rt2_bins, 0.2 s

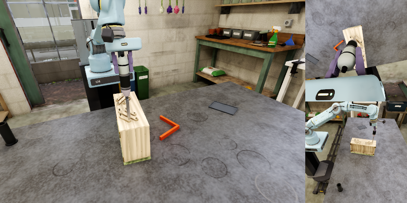R 784 -16 372, 26 -3 -97, -12 -99 0, 33. Base. Camera 1273 -111 521, -81 34 -48, 40 92 -2

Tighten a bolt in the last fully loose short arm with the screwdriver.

0 128 128 126 128 128 128 183 128 128 128
